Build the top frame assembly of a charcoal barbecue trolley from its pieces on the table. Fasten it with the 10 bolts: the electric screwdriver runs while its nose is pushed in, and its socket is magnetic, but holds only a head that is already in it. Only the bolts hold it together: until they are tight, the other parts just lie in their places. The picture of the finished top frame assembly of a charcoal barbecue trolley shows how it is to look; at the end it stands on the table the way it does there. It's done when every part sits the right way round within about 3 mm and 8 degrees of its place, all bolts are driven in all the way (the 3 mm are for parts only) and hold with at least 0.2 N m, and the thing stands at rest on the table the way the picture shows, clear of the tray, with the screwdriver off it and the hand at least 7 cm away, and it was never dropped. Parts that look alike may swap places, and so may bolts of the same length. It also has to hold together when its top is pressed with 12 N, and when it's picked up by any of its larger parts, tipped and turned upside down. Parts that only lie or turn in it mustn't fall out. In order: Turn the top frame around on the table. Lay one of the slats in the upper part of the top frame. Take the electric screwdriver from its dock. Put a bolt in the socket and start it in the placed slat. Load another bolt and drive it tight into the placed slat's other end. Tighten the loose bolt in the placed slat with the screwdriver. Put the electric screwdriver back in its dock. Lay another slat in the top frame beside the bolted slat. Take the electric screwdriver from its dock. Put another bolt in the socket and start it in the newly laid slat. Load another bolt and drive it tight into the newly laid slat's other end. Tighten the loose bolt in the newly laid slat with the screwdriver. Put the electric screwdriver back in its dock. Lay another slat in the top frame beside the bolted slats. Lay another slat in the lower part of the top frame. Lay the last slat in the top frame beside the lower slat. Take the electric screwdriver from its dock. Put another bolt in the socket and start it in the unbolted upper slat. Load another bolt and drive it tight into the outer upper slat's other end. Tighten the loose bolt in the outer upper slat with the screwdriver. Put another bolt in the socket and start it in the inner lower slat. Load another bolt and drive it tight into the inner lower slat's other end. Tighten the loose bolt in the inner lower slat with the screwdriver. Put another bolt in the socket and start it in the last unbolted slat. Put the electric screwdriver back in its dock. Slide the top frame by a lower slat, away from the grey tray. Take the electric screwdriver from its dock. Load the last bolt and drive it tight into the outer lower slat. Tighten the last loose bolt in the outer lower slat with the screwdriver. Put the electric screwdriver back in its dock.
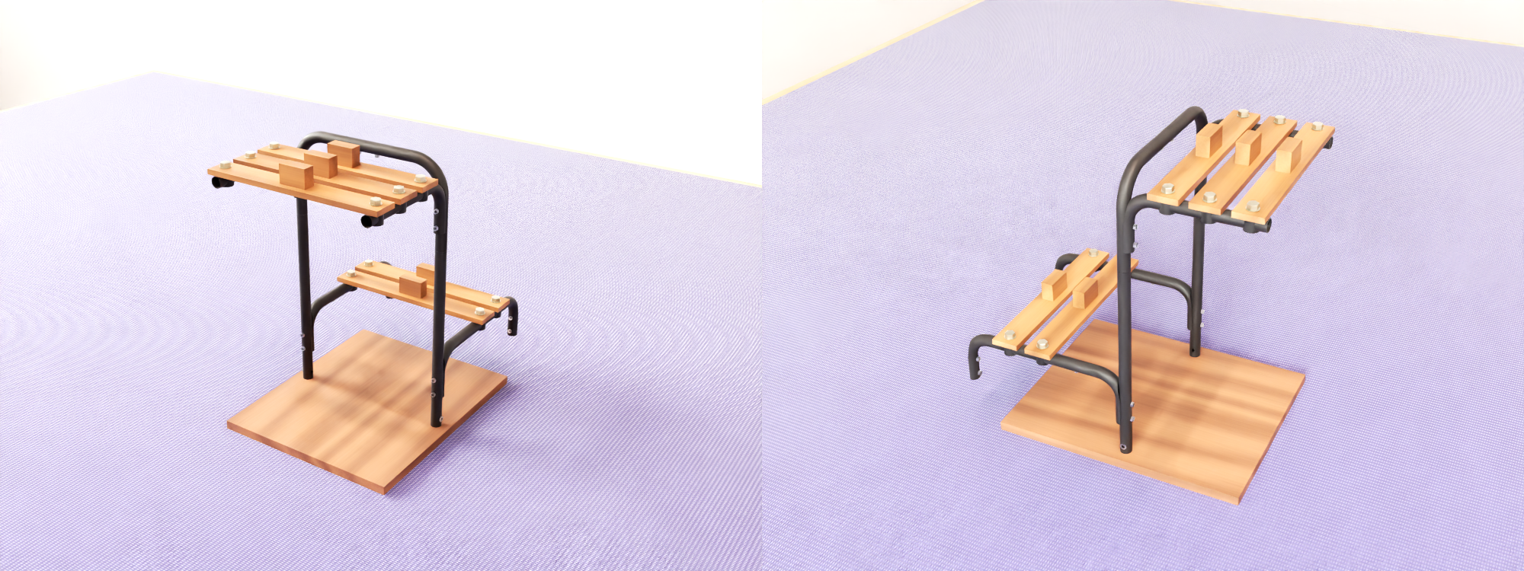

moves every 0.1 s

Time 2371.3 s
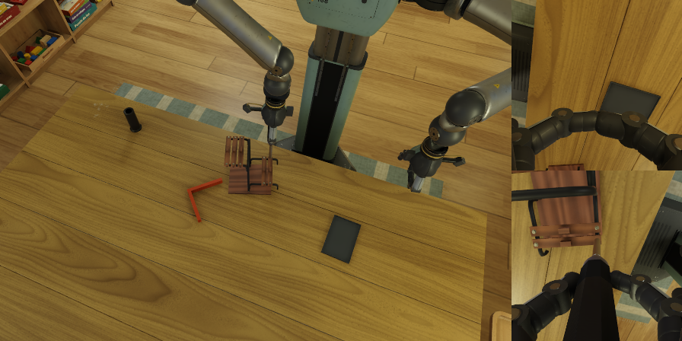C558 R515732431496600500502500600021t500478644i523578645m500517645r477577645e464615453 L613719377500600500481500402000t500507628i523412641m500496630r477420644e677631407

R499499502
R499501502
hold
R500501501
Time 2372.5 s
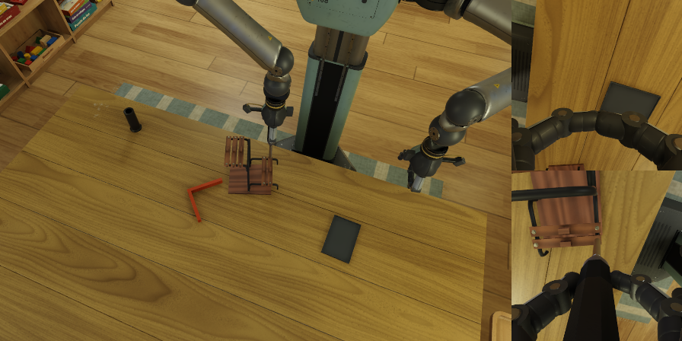C558 R516732431496600500502500600021t500479644i523578645m500517645r477577645e464615452 L613719377500600500481500402000t500507628i523412641m500496630r477420644e677631407

hold
hold
hold
hold
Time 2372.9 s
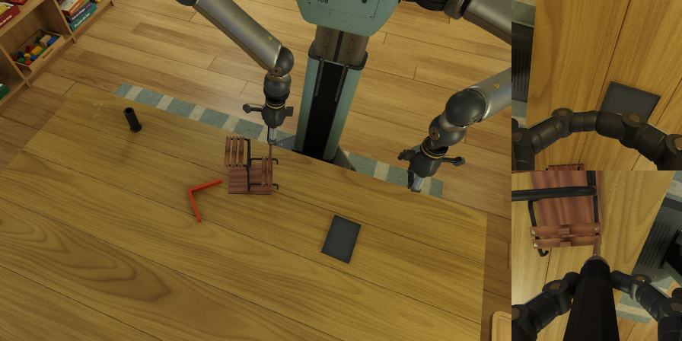C558 R516732431496600500502500600021t500479644i523578645m500517645r477577645e464615452 L613719377500600500481500402000t500507628i523412641m500496630r477420644e677631407

hold
hold
hold
hold
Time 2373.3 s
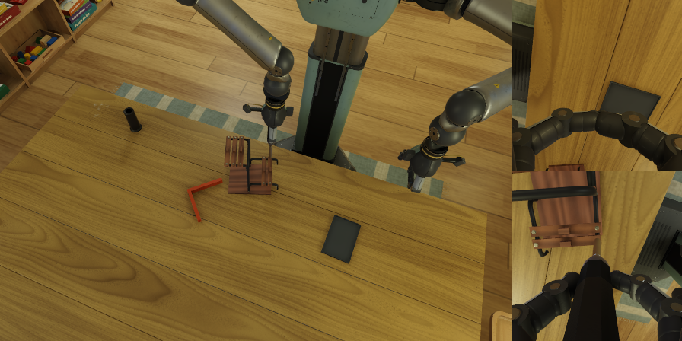C558 R516732431496600500502500600021t500479644i523578645m500517645r477577645e464615452 L613719377500600500481500402000t500507628i523412641m500496630r477420644e677631407

hold
hold
hold
hold
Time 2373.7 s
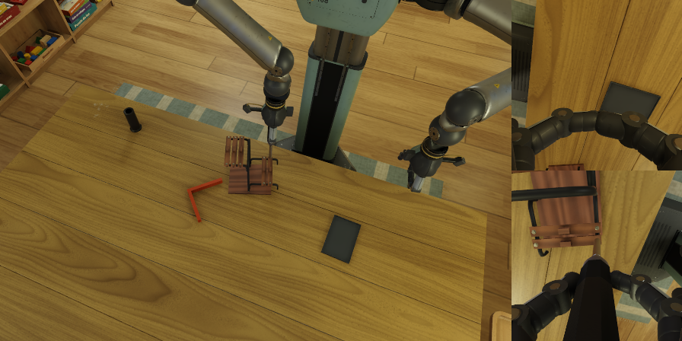C558 R516732431496600500502500600021t500479644i523578645m500517645r477577645e464615452 L613719377500600500481500402000t500507628i523412641m500496630r477420644e677631407

hold
hold
hold
hold
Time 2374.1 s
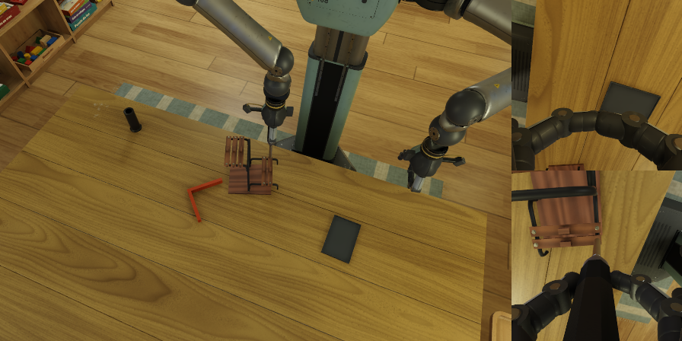C558 R516732431496600500502500600021t500479644i523578645m500517645r477577645e464615452 L613719377500600500481500402000t500507627i523412641m500496630r477420644e677631407

hold
hold
hold
hold
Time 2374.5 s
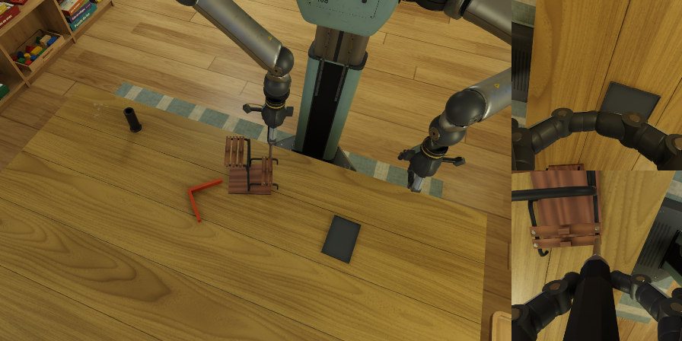C558 R516732431496600500502500600021t500479644i523578645m500517645r477577645e464615452 L613719377500600500481500402000t500507627i523412641m500496630r477420644e677631407

hold
hold
hold
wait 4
R499499502
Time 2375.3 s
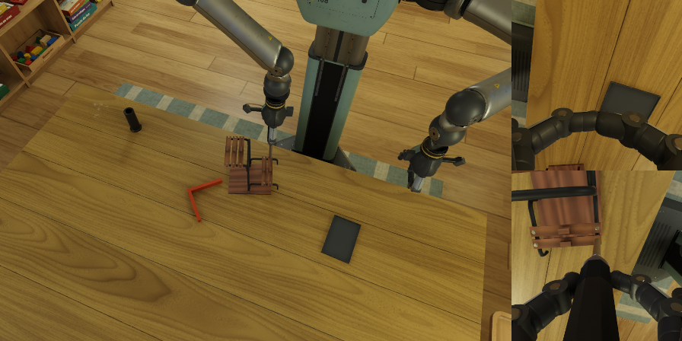C558 R516732431496600500502500600021t500479644i523578645m500517645r477577645e464615452 L613719377500600500481500402000t500507627i523412641m500496630r477420644e677631407

R499497502
R499496502
hold
R499498502
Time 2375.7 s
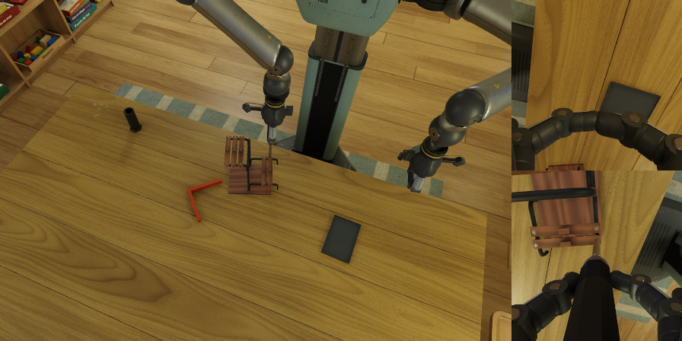C558 R515731431496600500502501600021t500478644i523578645m500517645r477577645e463614453 L613719377500600501481500402000t500507628i523412641m500496630r477420644e677631407

R499501502
R499502502
hold
hold
hold
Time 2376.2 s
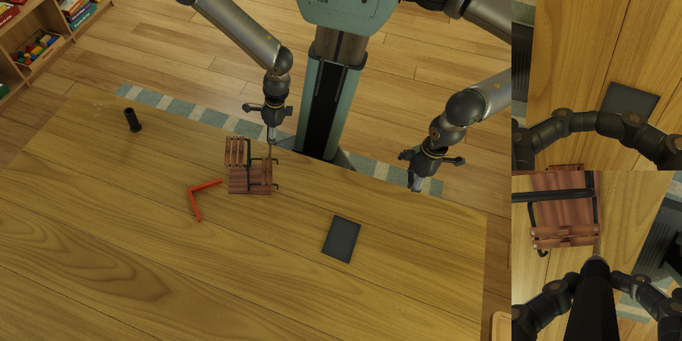C558 R515732431496600499502501600021t500478644i523578645m500517645r477577645e463615453 L613719377500600500481500402000t500507627i523412641m500496630r477420644e677631407

hold
hold
hold
hold
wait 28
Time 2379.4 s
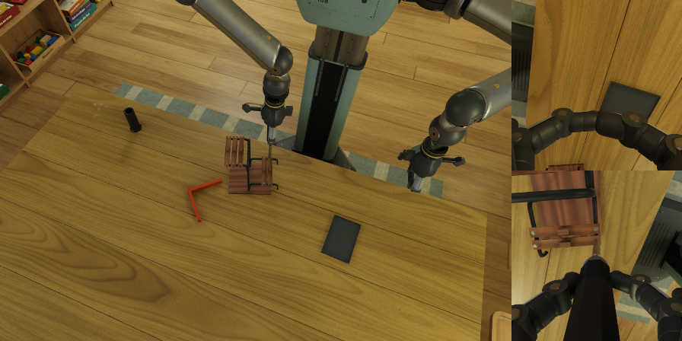C558 R515732431496600499502501600021t500478644i523578645m500517645r477577645e463615453 L613719377500600500481500402000t500507628i523412641m500496630r477420644e677631407

hold
hold
R500499501
R500497501
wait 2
R499500501
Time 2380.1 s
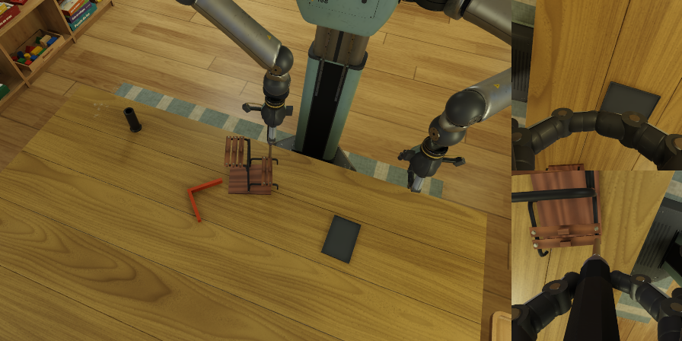C558 R515732431496600500502501600021t500478644i523578645m500517645r477577645e463615453 L613719377500600500481500402000t500507628i523412641m500496630r477420644e677631407

R499501501
hold
hold
hold
hold
hold
hold
hold
R500500501
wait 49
R499498502
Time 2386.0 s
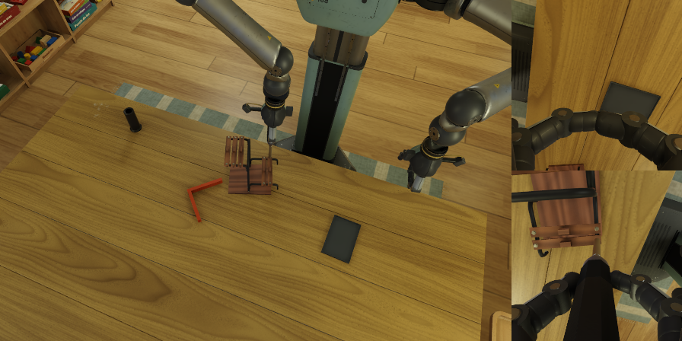C558 R515732431496600500502500600021t500478644i523578645m500517645r477577645e463615453 L613719377500600500481500402000t500507628i523412641m500496630r477420644e677631407

R500497502
hold
hold
R500500501
R500501501
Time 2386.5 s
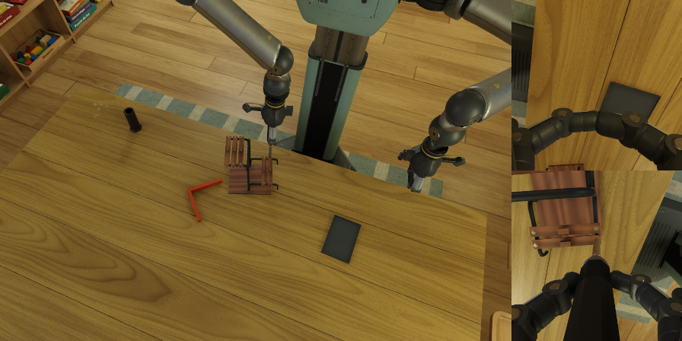C558 R515732431496600500502501600021t500478644i523578645m500517645r477577645e463615453 L613719377500600500481500402000t500507628i523412641m500496630r477420644e677631407

hold
hold
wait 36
R500499502
R500497502
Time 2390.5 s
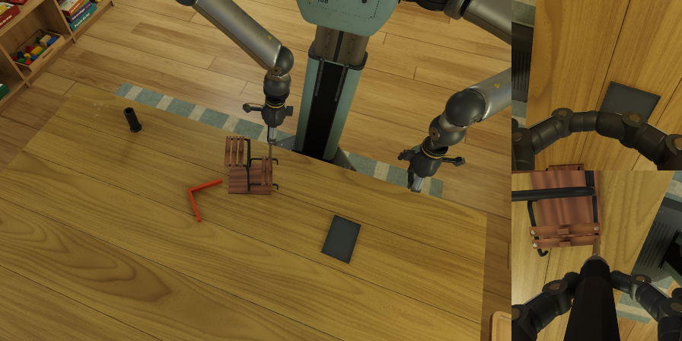C558 R515732431496600500502501600021t500478644i523578645m500517645r477577645e463615453 L613719377500600500481500402000t500507627i523412641m500496630r477420644e677631407

R499497501
hold
R499500501
R500501501
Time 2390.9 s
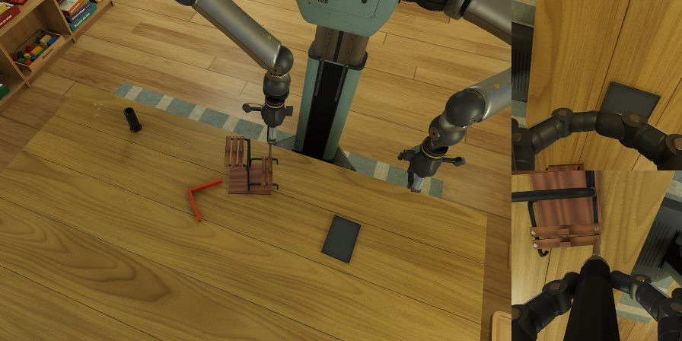C558 R515732431496600500502501600021t500478644i523578645m500517645r477577645e463615453 L613719377500600500481500402000t500507628i523412641m500496630r477420644e677631407

hold
R500500502
hold
hold
hold
hold
hold
Rm500472486
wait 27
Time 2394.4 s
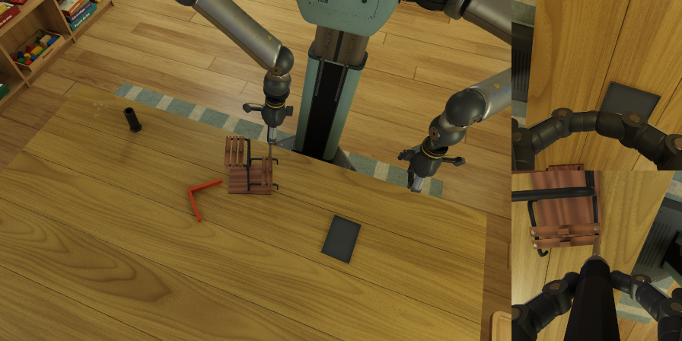C558 R515732431496600499502501600021t500478644i523578645m500517645r477577645e463615453 L613719377500600500481500402000t500507628i523412641m500496630r477420644e677631407

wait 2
R499498501
R499497501
hold
R500498501
R501500501
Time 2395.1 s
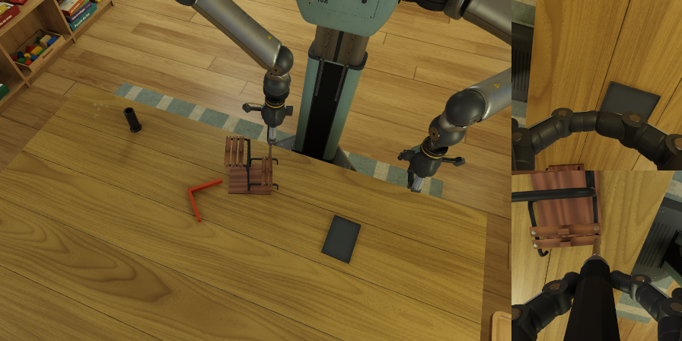C558 R515732431496600500502501600021t500478644i523578645m500517645r477577645e463615453 L613719377500600500481500402000t500507628i523412641m500496630r477420644e677631407

R501501501
hold
R499500502
hold
hold
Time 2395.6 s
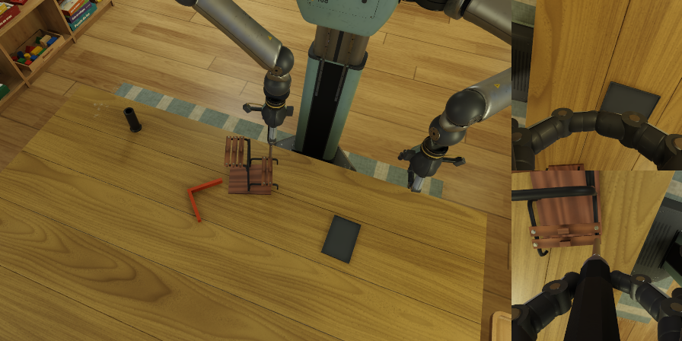C558 R516732431496600499502501600021t500478644i523578645m500517645r477577645e463615453 L613719377500600500481500402000t500507627i523412641m500496630r477420644e677631407

hold
hold
hold
hold
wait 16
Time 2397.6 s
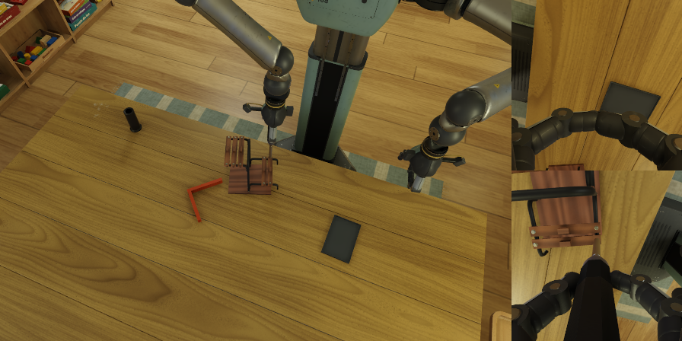C558 R516732431496600499502501600021t500478644i523578645m500517645r477577645e463615453 L613719377500600500481500402000t500507628i523412641m500496630r477420644e677631407

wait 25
R500499501
R499497501
R499497500
hold
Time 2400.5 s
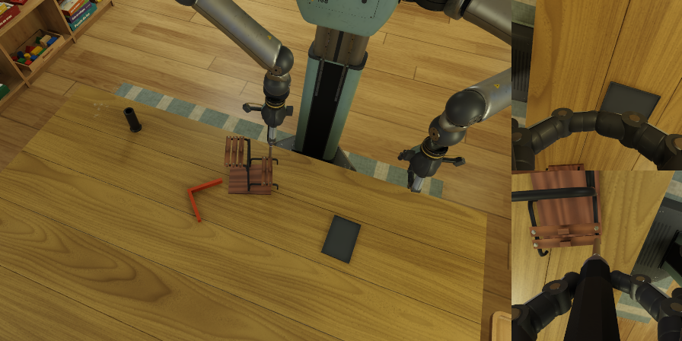C558 R515732431496600500502500600021t500478644i523578645m500517645r477577645e463615453 L613719377500600500481500402000t500507628i523412641m500496630r477420644e677631407

hold
R500500501
R499501501
hold
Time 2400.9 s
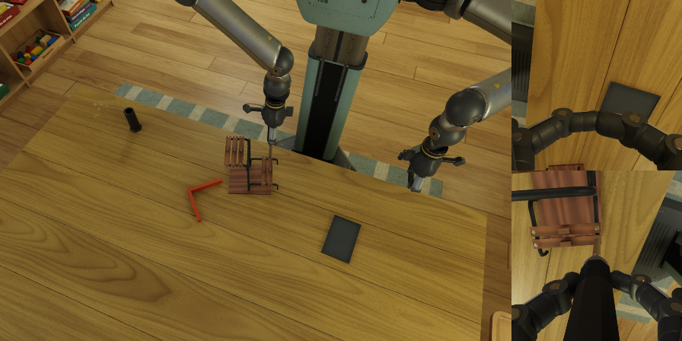C558 R515732431496600500502500600021t500479644i523578645m500517645r477577645e463615453 L613719377500600500481500402000t500507628i523412641m500496630r477420644e677631407

hold
hold
hold
hold
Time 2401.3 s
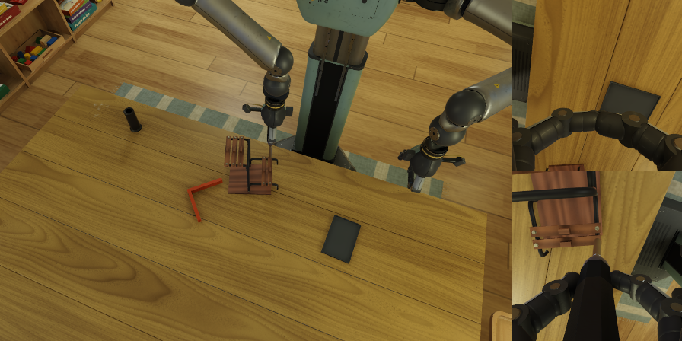C558 R515732431497600500502500600021t500479644i523578645m500517645r477577645e463615453 L613719377500600500481500402000t500507627i523412641m500496630r477420644e677631407

hold
hold
hold
hold
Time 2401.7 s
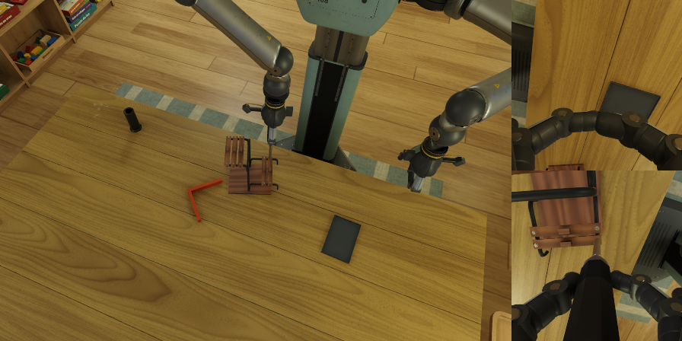C558 R515732431497600500502500600021t500479644i523578645m500517645r477577645e463615453 L613719377500600500481500402000t500507627i523412641m500496630r477420644e677631407

hold
hold
hold
hold
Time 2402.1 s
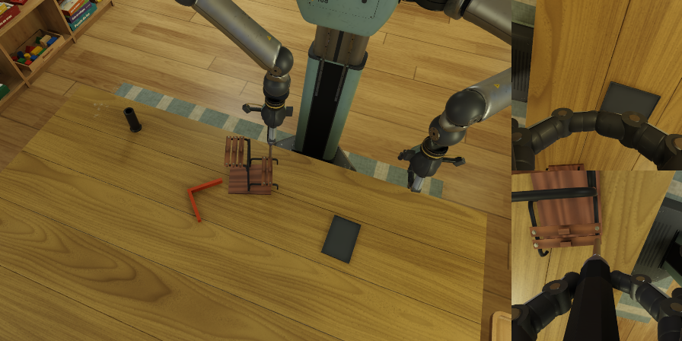C558 R515732431497600500502500600021t500479644i523578645m500517645r477577645e463615453 L613719377500600500481500402000t500507628i523412641m500496630r477420644e677631407

hold
hold
hold
hold
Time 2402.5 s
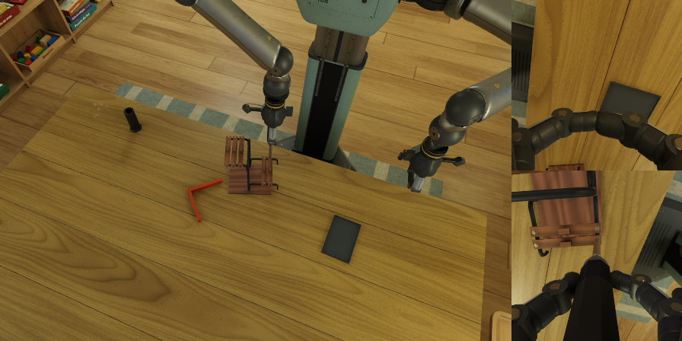C558 R515732431497600500502500600021t500479644i523578645m500517645r477577645e463615453 L613719377500600500481500402000t500507628i523412641m500496630r477420644e677631407

hold
hold
hold
hold
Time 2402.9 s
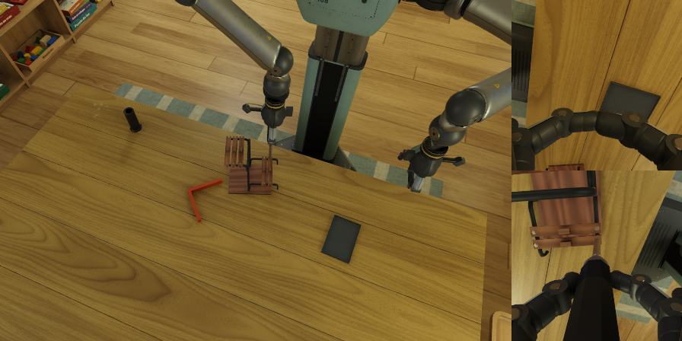C558 R515732431497600500502500600021t500479644i523578645m500517645r477577645e463615453 L613719377500600500481500402000t500507628i523412641m500496630r477420644e677631407

hold
hold
hold
hold
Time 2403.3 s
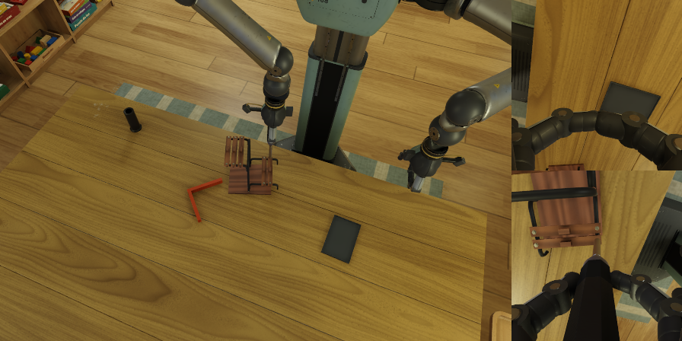C558 R515732431497600500502500600021t500479644i523578645m500517645r477577645e463615453 L613719377500600500481500402000t500507628i523412641m500496630r477420644e677631407

hold
hold
hold
hold
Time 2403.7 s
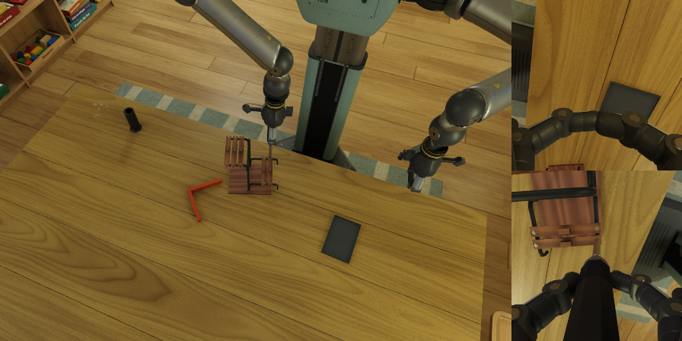C558 R515732431497600500502500600021t500479644i523578645m500517645r477577645e463615453 L613719377500600500481500402000t500507628i523412641m500496630r477420644e677631407

hold
hold
hold
hold
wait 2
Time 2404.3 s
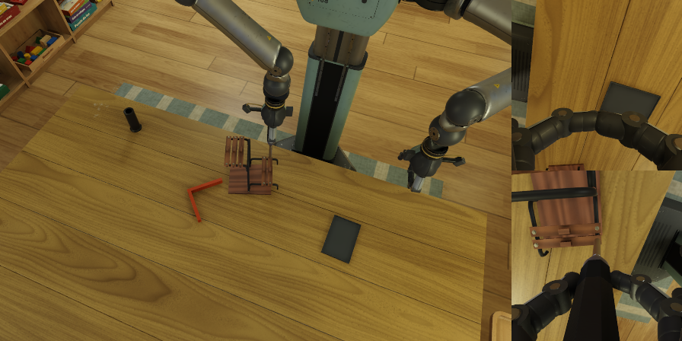C558 R515732431497600500502500600021t500479644i523578645m500517645r477577645e463615453 L613719377500600500481500402000t500507628i523412641m500496630r477420644e677631407

hold
hold
R500499501
R500497501
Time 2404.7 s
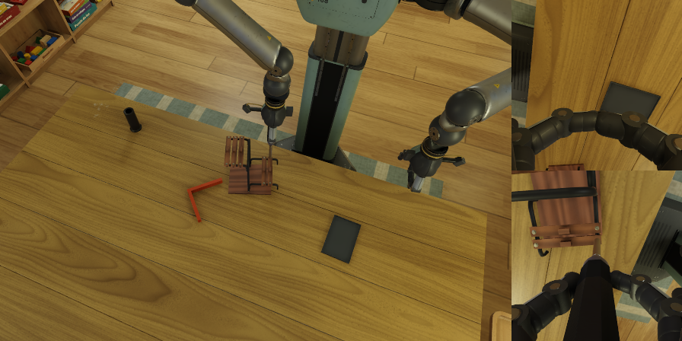C558 R515732431497600500502500600021t500478644i523578645m500517645r477577645e463615453 L613719377500600500481500402000t500507628i523412641m500496630r477420644e677631407

hold
hold
R499499502
R499500502
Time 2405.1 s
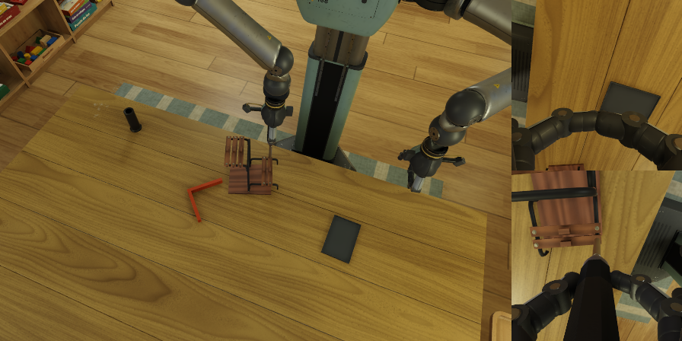C558 R515732431496600500502500600021t500478644i523578645m500517645r477577645e463615453 L613719377500600500481500402000t500507628i523412641m500496630r477420644e677631407

R499501501
hold
hold
hold
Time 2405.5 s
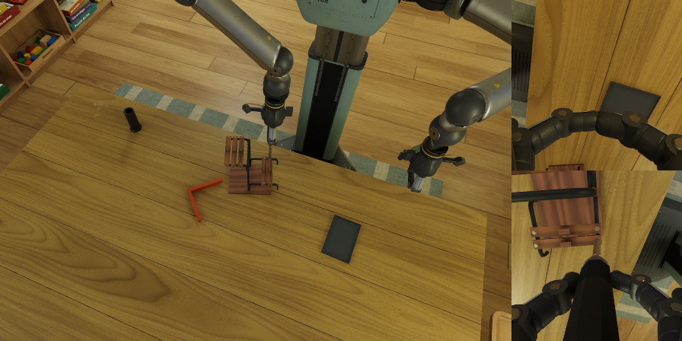C558 R515732431496600500502500600021t500479644i523578645m500517645r477577645e463615453 L613719377500600500481500402000t500507628i523412641m500496630r477420644e677631407

hold
hold
hold
R500500502
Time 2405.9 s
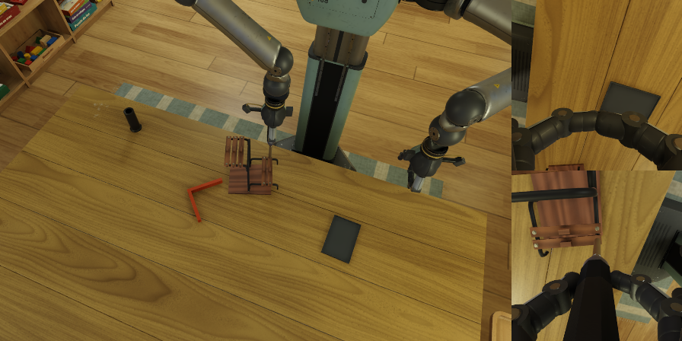C558 R515732431496600500502500600021t500479644i523578645m500517645r477577645e463615453 L613719377500600500481500402000t500507628i523412641m500496630r477420644e677631407

hold
hold
hold
hold
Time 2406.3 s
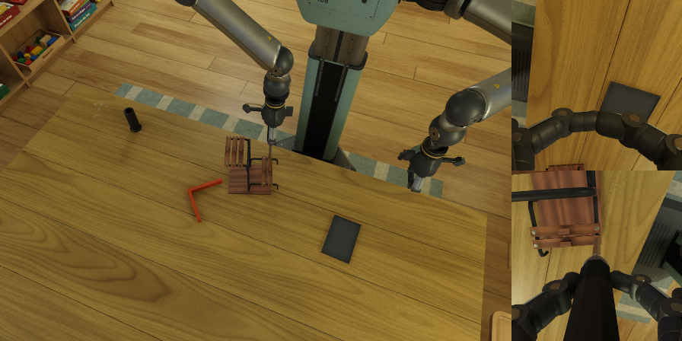C558 R515732431496600500502501600021t500478644i523578645m500517645r477577645e463615453 L613719377500600500481500402000t500507628i523412641m500496630r477420644e677631407

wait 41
R499499501
R499498501
R500494502
R501489502
R501487503e500490503
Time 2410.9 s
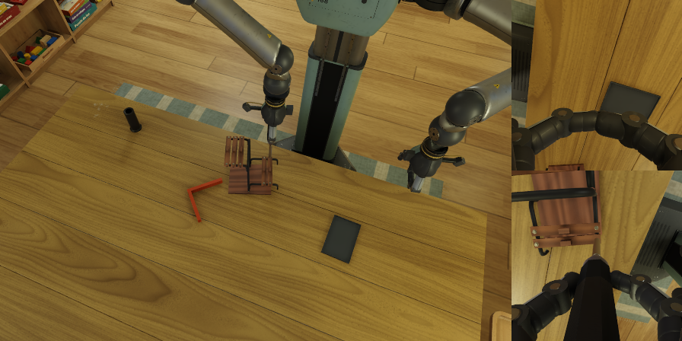C558 R515730431496600500502501600021t500478644i523578645m500517645r477577645e463614453 L613719377500600501481500402000t500507628i523412641m500496630r477420644e677631407

R502487503
R502491503500500499500
R501495502
R500499502
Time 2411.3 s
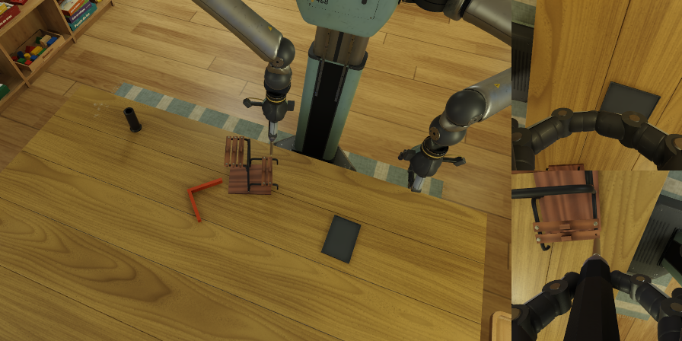C558 R516727432497600499502501600021t500478644i523578645m500517645r477577645e463611454 L613719377500600500481500402000t500507628i523412641m500496630r477420644e677631407

R500501501
hold
hold
hold
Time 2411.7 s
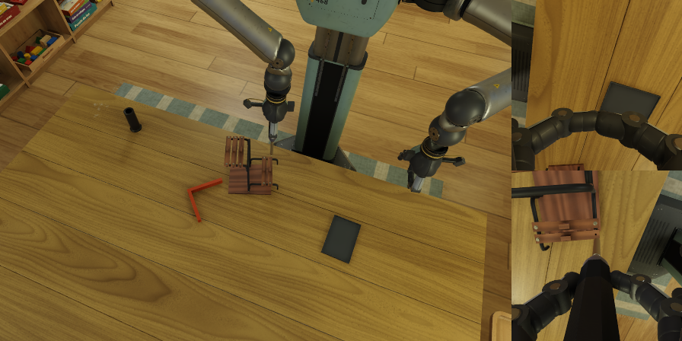C558 R516727432497600500502501600021t500478644i523578645m500517645r477577645e463612454 L613719377500600500481500402000t500507628i523412641m500496630r477420644e677631407

hold
hold
hold
hold
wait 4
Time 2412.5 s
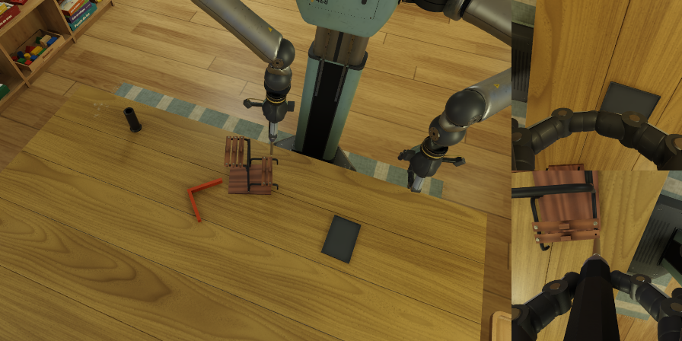C558 R516727432497600499502501600021t500478644i523578645m500517645r477577645e463612454 L613719377500600500481500402000t500507628i523412641m500496630r477420644e677631407

hold
hold
hold
hold
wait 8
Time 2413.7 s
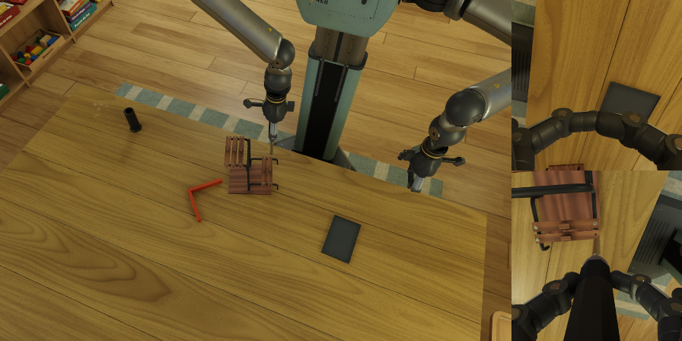C558 R516727432497600499502501600021t500478644i523578645m500517645r477577645e463612454 L613719377500600500481500402000t500507628i523412641m500496630r477420644e677631407

hold
hold
hold
hold
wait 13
